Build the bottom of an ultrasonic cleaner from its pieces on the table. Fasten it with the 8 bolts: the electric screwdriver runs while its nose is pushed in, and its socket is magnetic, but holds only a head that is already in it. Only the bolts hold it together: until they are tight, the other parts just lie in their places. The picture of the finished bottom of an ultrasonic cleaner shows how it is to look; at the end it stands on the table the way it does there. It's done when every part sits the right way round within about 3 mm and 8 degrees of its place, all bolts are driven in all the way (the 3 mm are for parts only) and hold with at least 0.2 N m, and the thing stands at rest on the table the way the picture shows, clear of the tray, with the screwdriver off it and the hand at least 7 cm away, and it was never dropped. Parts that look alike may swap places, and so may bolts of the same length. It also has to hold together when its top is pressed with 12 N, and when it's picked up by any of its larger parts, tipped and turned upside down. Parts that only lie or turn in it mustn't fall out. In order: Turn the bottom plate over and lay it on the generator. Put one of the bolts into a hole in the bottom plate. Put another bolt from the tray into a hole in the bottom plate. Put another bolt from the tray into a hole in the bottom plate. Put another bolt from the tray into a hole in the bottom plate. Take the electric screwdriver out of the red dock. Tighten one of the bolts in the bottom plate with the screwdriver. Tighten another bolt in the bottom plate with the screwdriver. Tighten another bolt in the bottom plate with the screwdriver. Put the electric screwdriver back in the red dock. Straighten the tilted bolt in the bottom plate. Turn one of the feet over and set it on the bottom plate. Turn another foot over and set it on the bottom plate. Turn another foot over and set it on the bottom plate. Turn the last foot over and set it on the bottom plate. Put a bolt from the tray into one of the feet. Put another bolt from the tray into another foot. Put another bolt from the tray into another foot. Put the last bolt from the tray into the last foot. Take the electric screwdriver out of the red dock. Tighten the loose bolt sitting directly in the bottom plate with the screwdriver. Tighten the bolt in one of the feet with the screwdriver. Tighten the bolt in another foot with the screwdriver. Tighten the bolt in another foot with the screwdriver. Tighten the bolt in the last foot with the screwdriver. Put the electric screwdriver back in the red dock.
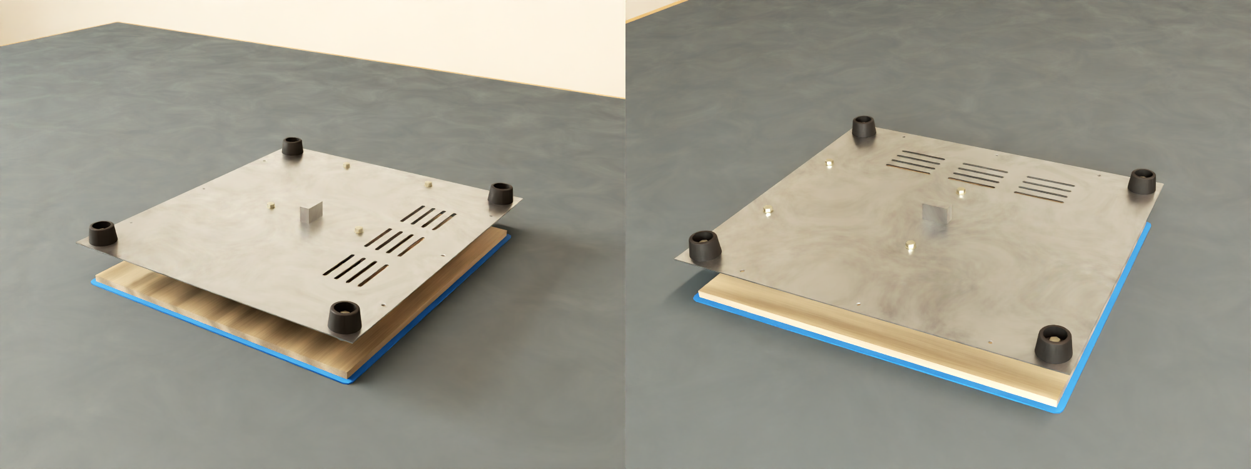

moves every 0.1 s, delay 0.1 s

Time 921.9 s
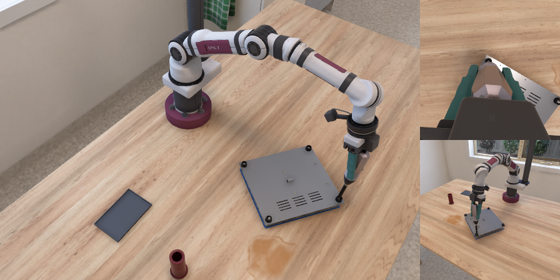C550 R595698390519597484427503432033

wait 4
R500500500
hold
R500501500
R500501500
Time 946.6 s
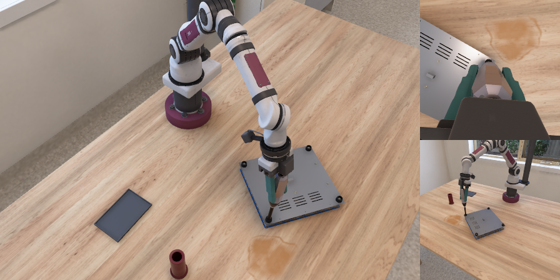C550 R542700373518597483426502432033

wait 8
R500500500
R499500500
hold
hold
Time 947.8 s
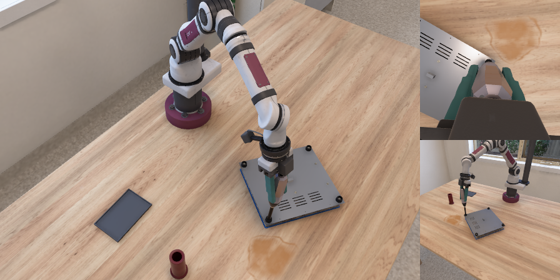C550 R541700373518597483427502432033

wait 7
R500501500
R500503500
R500504500
hold
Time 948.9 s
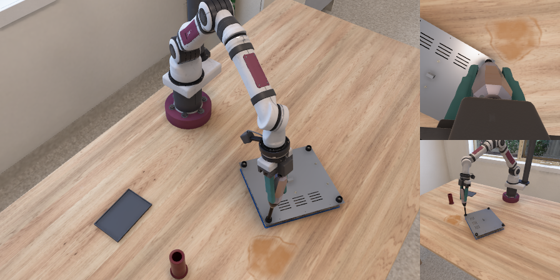C550 R541700373519597483426502432033

R500503500
R500504500
hold
hold
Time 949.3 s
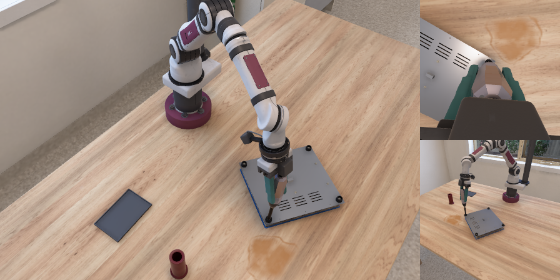C550 R541701373519597483427502432033

R500503500
R500504500
hold
hold
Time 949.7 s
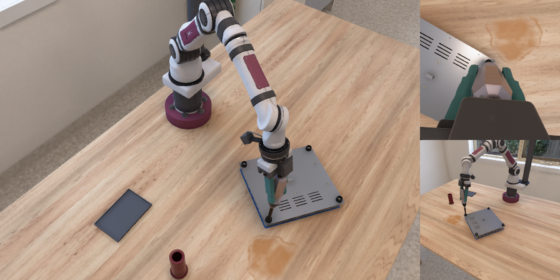C550 R541701373519597483427502432033

hold
R500504500
hold
hold
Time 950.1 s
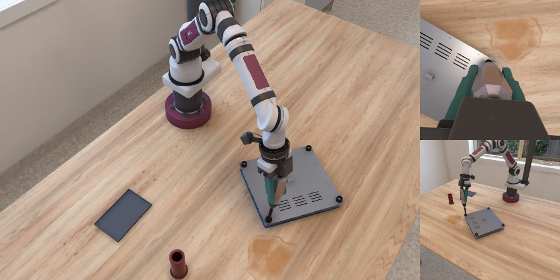C550 R541701373519597483427502432033

R500503500
hold
hold
R500504500
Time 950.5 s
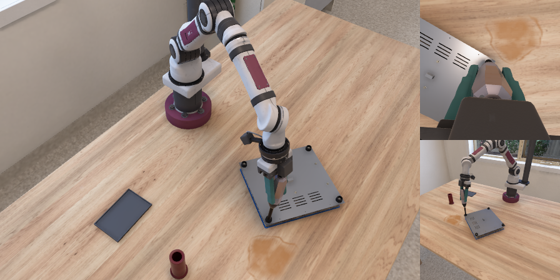C550 R541701373519597483427502432033

hold
hold
hold
R500503500
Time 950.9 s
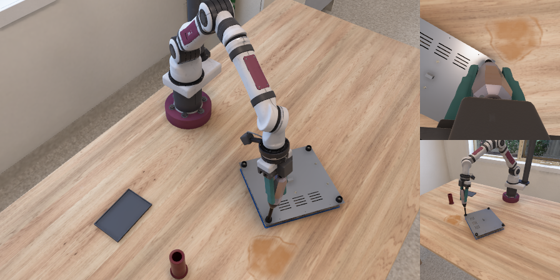C550 R541701373519597483427502432033

hold
hold
R500504500
hold
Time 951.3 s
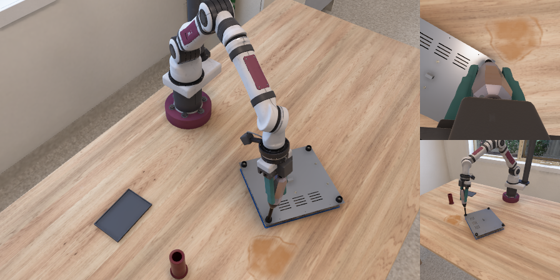C550 R541701373519597483427502432033

R500503500
hold
R500503500
hold
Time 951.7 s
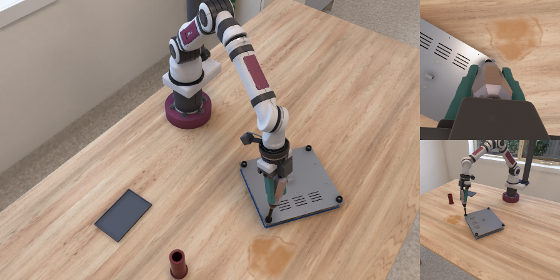C550 R541701373519597483426502432033

hold
R500504500
hold
R500503500
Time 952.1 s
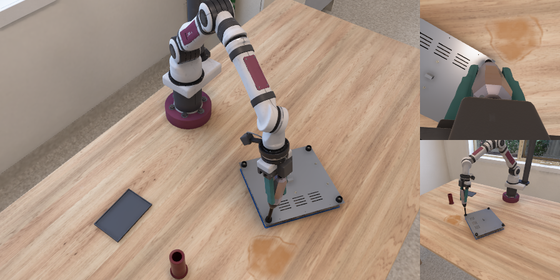C550 R541701373519597483426502432033

hold
R500503500
R500504500
hold
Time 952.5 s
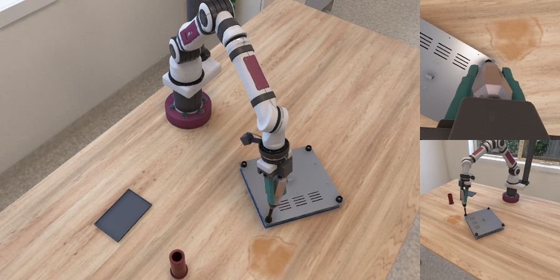C550 R541702373519597483426502432033

hold
hold
hold
hold
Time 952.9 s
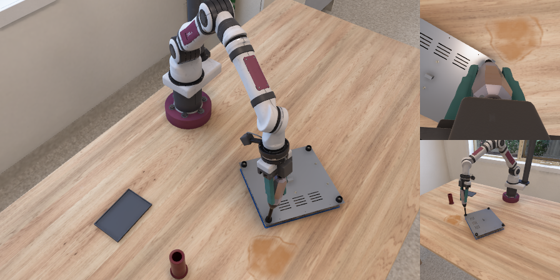C550 R541702373519597483426502432033

hold
R500504500
hold
hold
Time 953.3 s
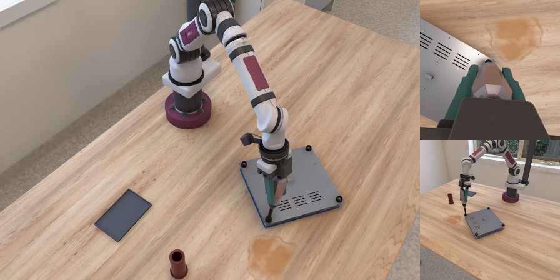C550 R541702373519597483427502432033

hold
hold
hold
hold
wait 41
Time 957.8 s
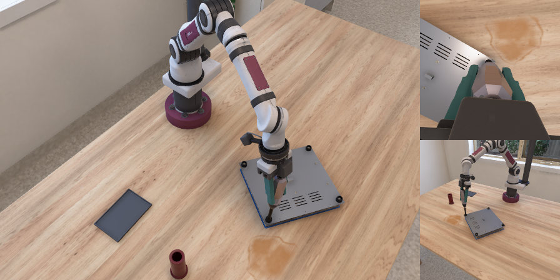C550 R541702373519597483426502432033

hold
hold
hold
hold
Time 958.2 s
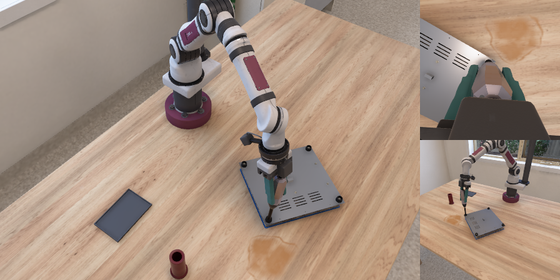C550 R541702373519597483426502432033

hold
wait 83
R500501500
R499493500500501500500
R494485497501503500500
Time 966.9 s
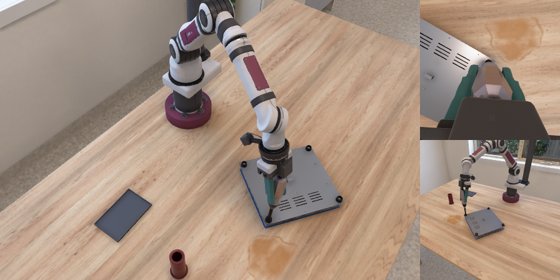C550 R541702373519597483426502432033

R482481489501507501500
R469480481501510502500
R461483476501513501500
R457486474501515501500
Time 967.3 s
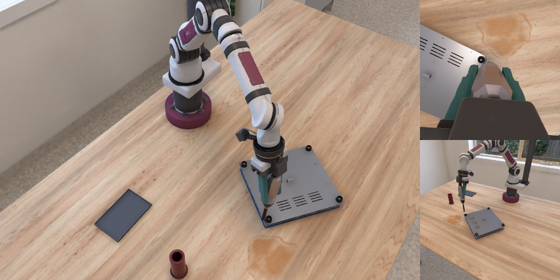C550 R535695370517597483421503439033

R455488474501516501500
R454488474500516501500
R455488475500516501500
R455487475499516501500
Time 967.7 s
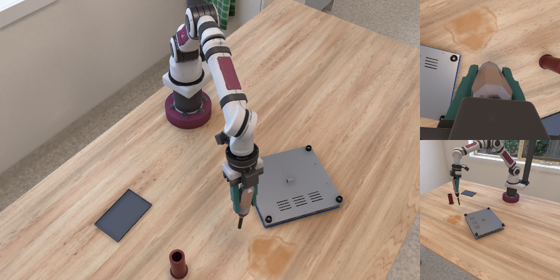C550 R517691360512598482410504457033

R455487475499516501500
R455486474499516501500
R455487474499516501500
R455488475498516500500
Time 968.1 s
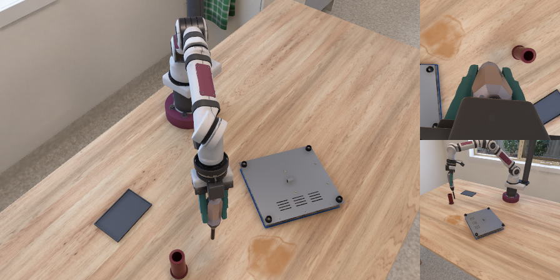C550 R496685349507598480402503481033

R457491478497515500500
R463495482497513501500
R476502489498509501500
R488506494
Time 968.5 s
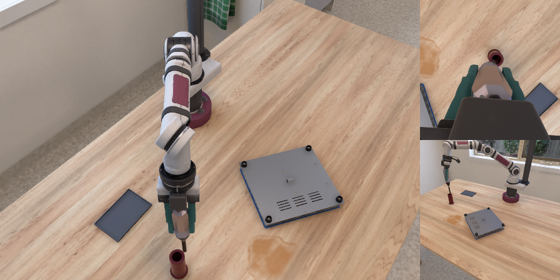C550 R481682342503597477400503499033

R496505498499501500500
hold
hold
hold
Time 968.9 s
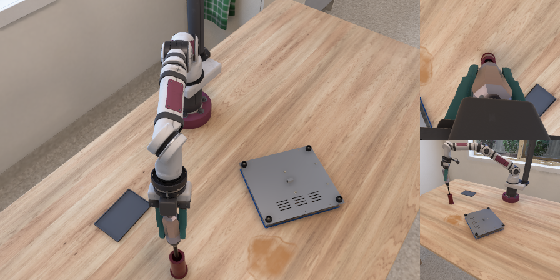C550 R478685341502597476400502503033

hold
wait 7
R500503500
R500510501
R500518501
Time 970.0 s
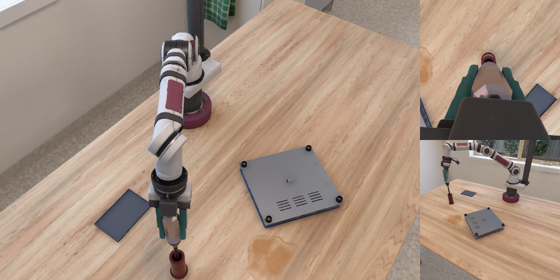C550 R478687341502597476400503503033

R500524501
R500530501
R500534501
R501532501
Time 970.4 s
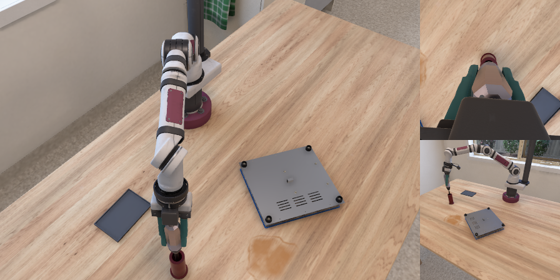C550 R478697341502597476400503503033

R501525501
R501518501
R500513501
R500509501500500500521
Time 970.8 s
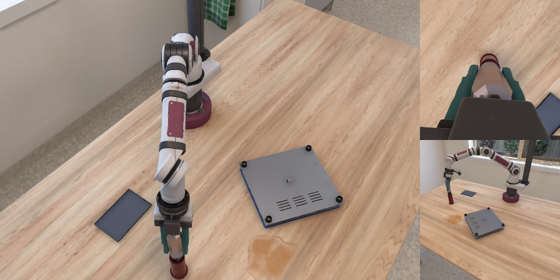C550 R478707341502597476400502503033

hold
R501501501
hold
hold
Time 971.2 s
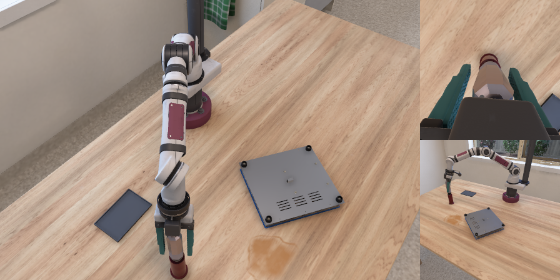C550 R478709342501597476400502503054

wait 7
R500497500
R500489500
R500478500
R500467500
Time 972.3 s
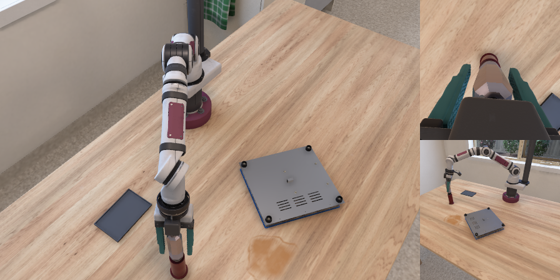C550 R478707342502597476400502503054

R499460500
R499459499
R499463499
R500472499
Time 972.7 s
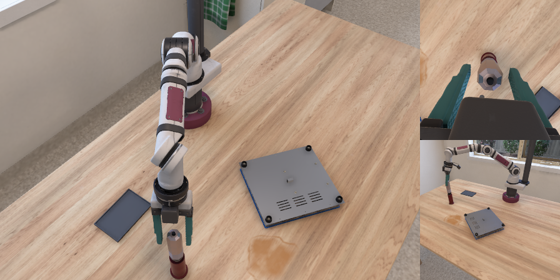C550 R478692342502597475400502503054

R500482499
R500492499
hold
hold
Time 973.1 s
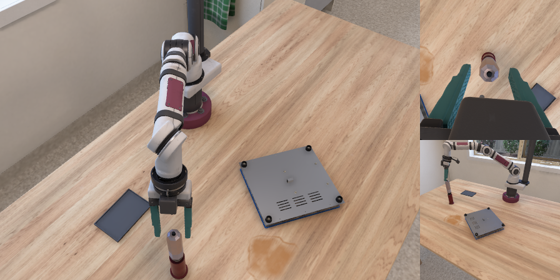C550 R478684341502597476400503503054

hold
hold
hold
hold
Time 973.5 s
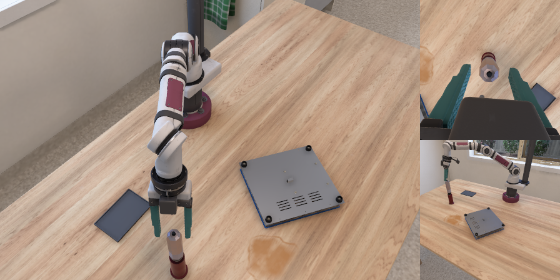C550 R478684341502597476400503503054

hold
hold
hold
hold
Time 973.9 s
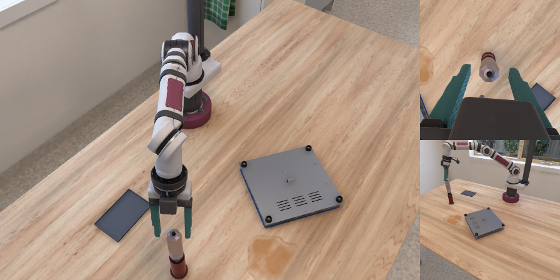C550 R478684341502597476400502503054

done
